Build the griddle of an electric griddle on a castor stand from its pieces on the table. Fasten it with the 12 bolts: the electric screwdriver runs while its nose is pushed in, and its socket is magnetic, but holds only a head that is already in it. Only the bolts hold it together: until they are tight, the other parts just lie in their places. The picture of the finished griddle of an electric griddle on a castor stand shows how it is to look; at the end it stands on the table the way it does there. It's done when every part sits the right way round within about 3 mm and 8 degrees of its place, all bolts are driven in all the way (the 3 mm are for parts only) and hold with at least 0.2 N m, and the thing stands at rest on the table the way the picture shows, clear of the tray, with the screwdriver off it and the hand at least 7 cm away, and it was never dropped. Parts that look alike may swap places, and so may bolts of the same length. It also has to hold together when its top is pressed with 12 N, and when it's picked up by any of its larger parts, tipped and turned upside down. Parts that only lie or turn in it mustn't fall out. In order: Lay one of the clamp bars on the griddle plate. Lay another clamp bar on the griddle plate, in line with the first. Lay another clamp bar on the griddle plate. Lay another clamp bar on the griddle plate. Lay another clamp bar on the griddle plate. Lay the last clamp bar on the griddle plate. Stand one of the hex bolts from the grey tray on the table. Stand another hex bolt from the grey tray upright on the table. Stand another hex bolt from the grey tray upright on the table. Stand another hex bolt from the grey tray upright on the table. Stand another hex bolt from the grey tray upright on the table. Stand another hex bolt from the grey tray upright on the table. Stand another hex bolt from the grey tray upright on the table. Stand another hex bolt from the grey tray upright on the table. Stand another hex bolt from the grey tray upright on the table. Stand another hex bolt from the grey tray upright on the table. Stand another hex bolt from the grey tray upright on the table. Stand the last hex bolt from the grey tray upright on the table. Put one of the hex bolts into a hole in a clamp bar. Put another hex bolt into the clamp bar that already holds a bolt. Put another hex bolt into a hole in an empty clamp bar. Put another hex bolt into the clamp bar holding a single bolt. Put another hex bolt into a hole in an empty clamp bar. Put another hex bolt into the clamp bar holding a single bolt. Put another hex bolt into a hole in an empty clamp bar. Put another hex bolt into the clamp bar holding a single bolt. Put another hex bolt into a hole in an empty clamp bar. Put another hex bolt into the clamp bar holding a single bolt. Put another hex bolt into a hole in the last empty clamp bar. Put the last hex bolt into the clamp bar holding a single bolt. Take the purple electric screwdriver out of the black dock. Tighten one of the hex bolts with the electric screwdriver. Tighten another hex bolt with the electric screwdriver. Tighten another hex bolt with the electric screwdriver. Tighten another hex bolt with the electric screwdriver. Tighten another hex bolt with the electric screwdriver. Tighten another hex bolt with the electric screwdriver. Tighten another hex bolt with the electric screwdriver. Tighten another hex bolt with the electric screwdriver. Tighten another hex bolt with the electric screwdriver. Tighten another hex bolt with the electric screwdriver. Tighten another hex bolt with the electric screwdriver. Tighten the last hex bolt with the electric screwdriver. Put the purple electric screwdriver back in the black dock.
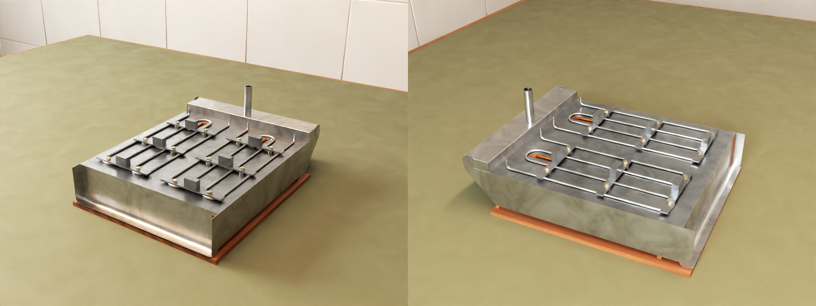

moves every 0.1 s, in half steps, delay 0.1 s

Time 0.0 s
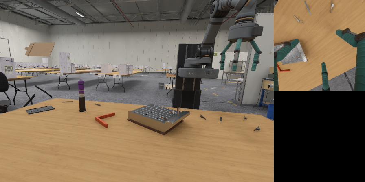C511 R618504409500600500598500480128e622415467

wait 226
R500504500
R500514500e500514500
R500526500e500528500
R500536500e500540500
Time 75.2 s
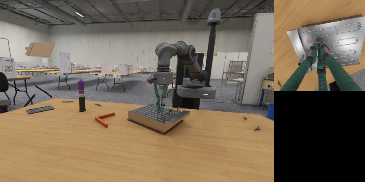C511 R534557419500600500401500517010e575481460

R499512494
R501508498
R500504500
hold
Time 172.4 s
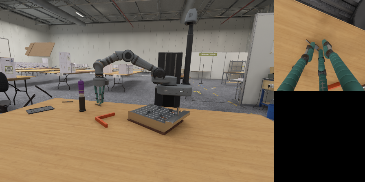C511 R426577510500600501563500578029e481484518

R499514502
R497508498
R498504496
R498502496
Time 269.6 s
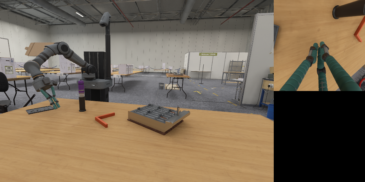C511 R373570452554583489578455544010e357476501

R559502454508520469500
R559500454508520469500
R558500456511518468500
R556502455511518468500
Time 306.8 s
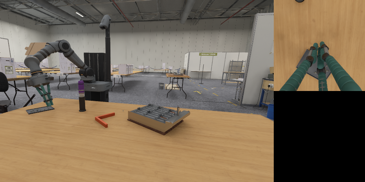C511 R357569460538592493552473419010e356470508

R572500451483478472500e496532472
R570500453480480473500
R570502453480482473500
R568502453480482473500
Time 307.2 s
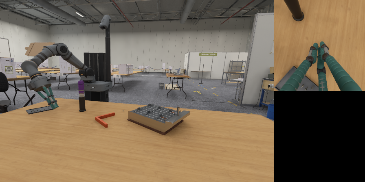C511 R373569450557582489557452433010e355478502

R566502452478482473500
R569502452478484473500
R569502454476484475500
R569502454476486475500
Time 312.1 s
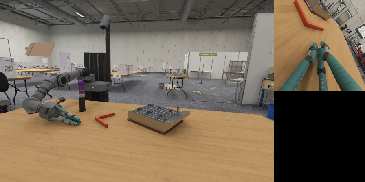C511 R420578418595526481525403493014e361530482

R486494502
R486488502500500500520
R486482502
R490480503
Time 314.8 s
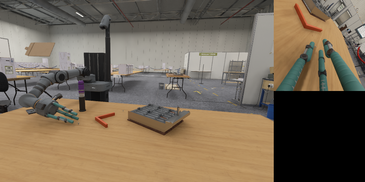C511 R416573419595526481525403494034e358525482

R499486502
R495484504499500504500
R487486508497498508500
R473490512493496512500
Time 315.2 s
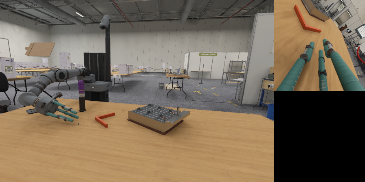C511 R415570419594528481527404494034e358519482

R460496517488494519500
R448498523485492524500
R441498528484490528500
R436496529483488530500
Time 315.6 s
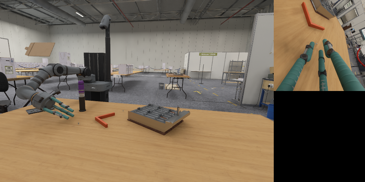C511 R405570423590540482541409505034e355507485

R434498531482484531500
R433500532483484532500
R433498532486484532500
R433498532486482532500
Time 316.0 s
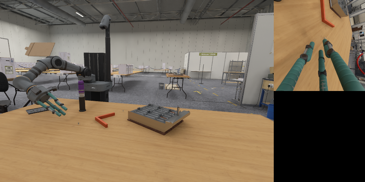C511 R391569430580558484560423521034e351495490

R432500531486480532500
R433500530487480530500
R433498530489480532500
R433498530489478532500
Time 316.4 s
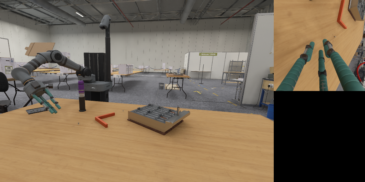C511 R376569437567573487572442538034e350486495

R434498531490478530500
R436498529493478530500
R436498529493476530500
R436500529493476530500
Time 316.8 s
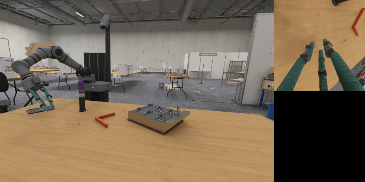C511 R362568444550586490575462554034e350479499

R434500528496476529500e508484516
R436500529497474530500
R436500529497474530500
R436500529498474529500
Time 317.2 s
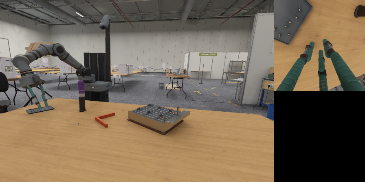C511 R348568450532595494570481569034e351475503

R433500530500474527500
R436500529501476528500
R441500528502476527500
R452500524503480522500
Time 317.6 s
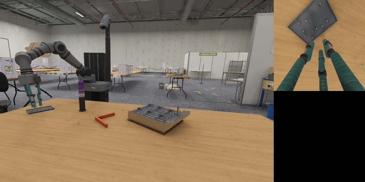C511 R333568457512599497558495582034e352471506

R462502517502484517500
R474510511502490511500
R487518508502494507500
R493520502
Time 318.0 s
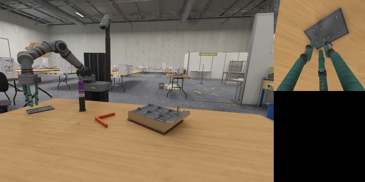C511 R326570461501600499549500587034e352471507

R497520500
R500516500
R500508500
R500504500
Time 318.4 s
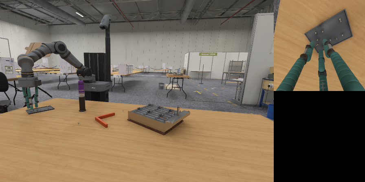C511 R325573461501600500548500588034e352472506

hold
hold
hold
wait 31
R500500500500500500480
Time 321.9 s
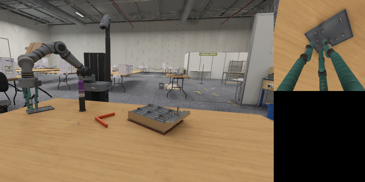C511 R325574461501600500548500588034e352472506

hold
hold
hold
hold
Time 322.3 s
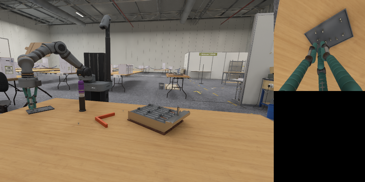C511 R325574461501600500548500588014e352472506

R500502500500504500500
R500504497500508500500
R498508493501514498500
R498512493502520497500
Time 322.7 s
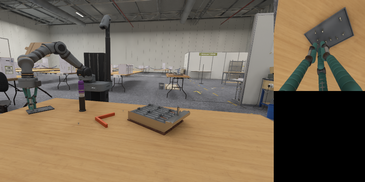C511 R325575460501600500554499584014e351474505

R496514495501518498500
R498512496500512500500
R500510497
R498510499
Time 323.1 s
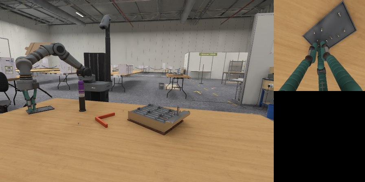C511 R325577459502600501561498579014e350476503

R499510502500498500500
R500506503500496500500
R502502504500486500500
R501500506500476500500
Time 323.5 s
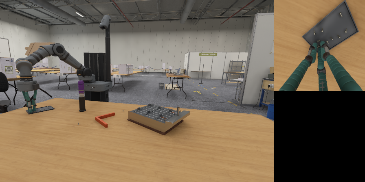C511 R325579460502600501557498582014e350476503

R501500506500474500500
R501500506500478500500
R500500503500488500500
R502500501
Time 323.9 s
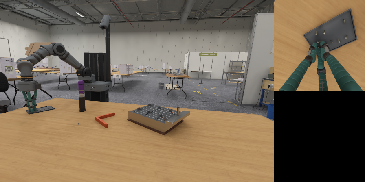C511 R325579461502600501544498590014e350475503

hold
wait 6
R500500500500500500495
hold
hold
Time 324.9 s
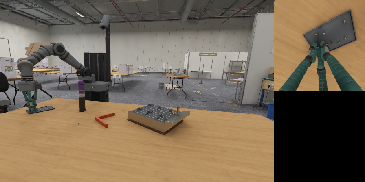C511 R325579461502600501544498590011e350475503

hold
hold
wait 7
R500494500
R500488500
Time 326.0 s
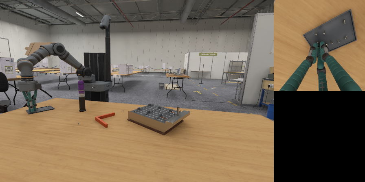C511 R325579461502600502544498590009e350475504

R500480500
R500474500
R502470497500500497500
R505470496500502497500
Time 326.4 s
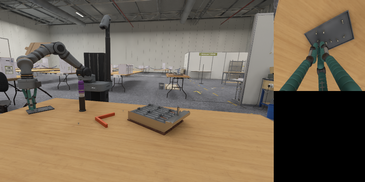C511 R325574461502600501544498590009e350473505

R516480495499508494500
R532490491498512489500
R545498486498516483500
R556500482498522479500e503512492
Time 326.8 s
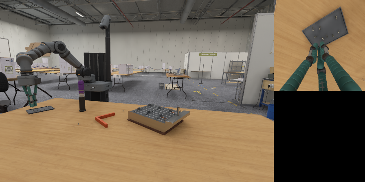C511 R330570459508600500550496587010e351472505

R563500480499524474500
R567500478500526473500
R568502476500526473500
R569500474503526472500
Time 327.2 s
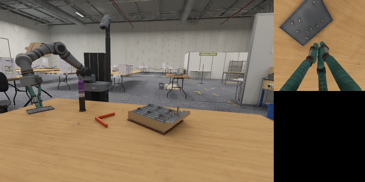C511 R344570454526596497564485576010e351475503

R570500477503526472500
R567502478503526472500
R568502479506524472500
R568502476507524470500
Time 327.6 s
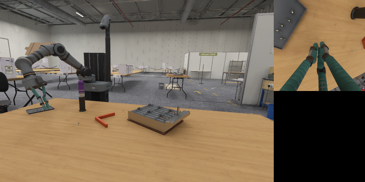C511 R359570449545589493573469561010e352478500

R568502476507524470500
R568500476509522472500
R570502477510520470500
R570502477510522470500
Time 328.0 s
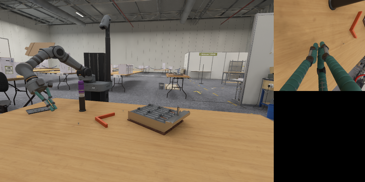C511 R375570444561578489573449546010e352483496

R567502478512520471500
R568500479514520471500
R568502476516518469500
R569502474516518469500
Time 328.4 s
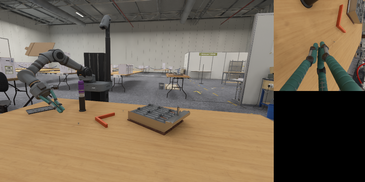C511 R390571439576564486565430529010e354491492

R566502475514516471500
R570502477514516471500
R571502476517514470500
R568504476518512469500
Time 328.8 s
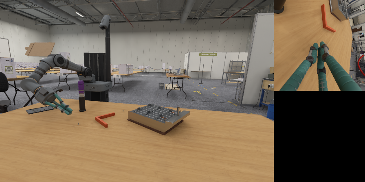C511 R405571433587547484549414512010e358500487

R561504478517512470500
R556502482514510475500
R545502486512508481500
R534506491508506486500
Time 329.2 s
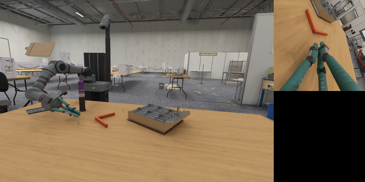C511 R418572429593531483531405498010e362510483

R519514494504504491500
R508520499
R501522498
R500518500500500500500
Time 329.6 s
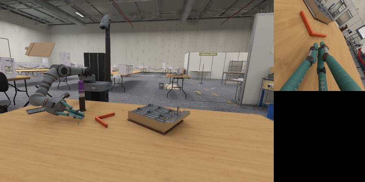C511 R422575428595526481526404494010e363515482

R500512500
R498508499
R498506499
hold
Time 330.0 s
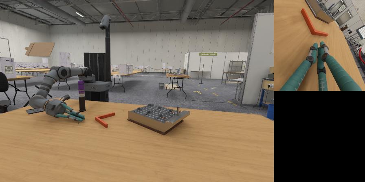C511 R422578428595526482525403494009e363517482

hold
hold
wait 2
R500502500
hold
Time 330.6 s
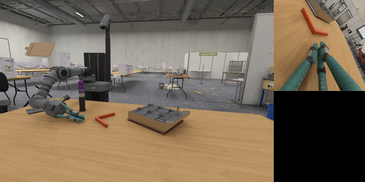C511 R422578428595526482526404494009e363517482

R500502500
R500504500
hold
R500500500
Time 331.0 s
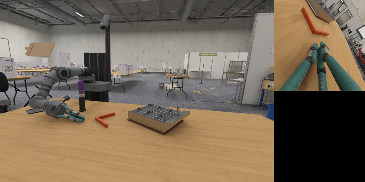C511 R422578428595526481525403494009e363518482

hold
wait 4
R500500500500500500504
hold
hold
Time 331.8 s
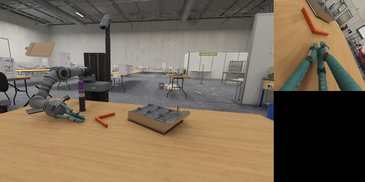C511 R422578428595526481526404494013e363518482

R497500500
R494498501
R490496500
R486492502500500500520
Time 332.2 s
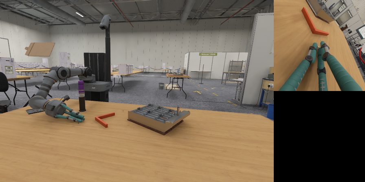C511 R421578428595526481526404494013e362517482

R485486504
R488482503
R490484503
R494486501
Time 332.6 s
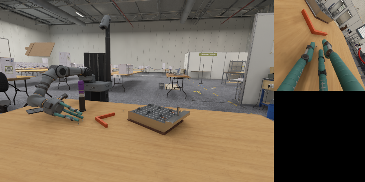C511 R418575428595526481526404494034e360514483

R497492500
hold
R500500500
hold
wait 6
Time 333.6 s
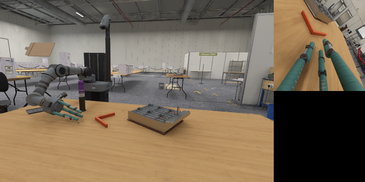C511 R418574428595526482526404494034e360514483

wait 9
R500494500
R500488500
R496484502502500501500
R491482506505502504500
R477486510510502507500
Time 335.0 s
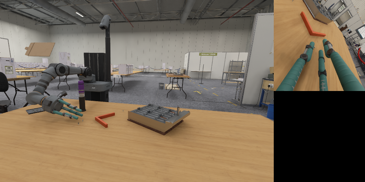C511 R417571429594527481526404493034e360509484

R466494515514504511500
R451498518519506514500
R444498525524506518500
R434498528527510520500
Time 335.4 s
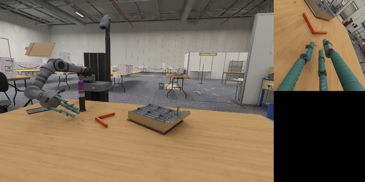C511 R408570432591538481534408480034e356500487

R433498530529512522500
R430498530528512523500
R432498531528512523500
R432498531526514525500
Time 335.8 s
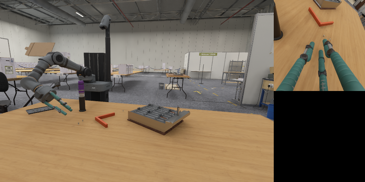C511 R396569438583554483544419461034e353491492

R432498531525514524500
R434500531525516524500
R433500530525518524500
R432498531524518525500
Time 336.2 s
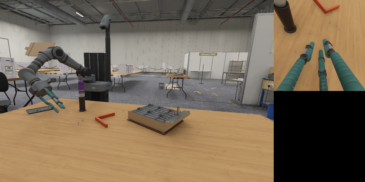C511 R379569446568572486551440438034e351480499

R432498531522518524500
R432500531520520523500
R430500530519522524500
R431498528518522526500
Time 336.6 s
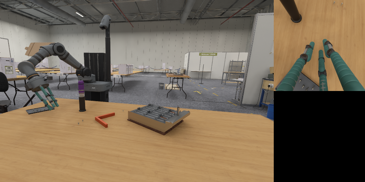C511 R363568453552585489549460422034e350473505

R433498530518522526500
R433500530516522525500
R433500530515524526500
R433500530515524526500
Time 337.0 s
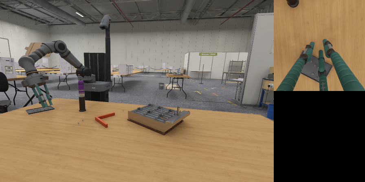C511 R348568459534594493539479411034e351469509

R433500530512524527500
R434500528511524526500
R436500529509524524500
R445500524508520523500
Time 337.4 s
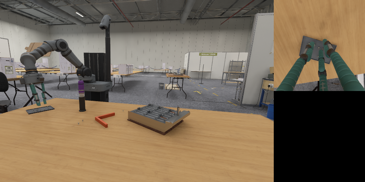C511 R335568465516599496526492404034e352467511

R456500519506516519500
R472508511505512514500
R484516508503508510500
R492520504
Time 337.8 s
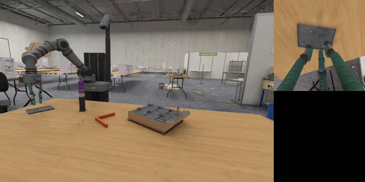C511 R325569470502600499513499401034e353467512

R499522502
R500518500e502514494
R500512500
hold
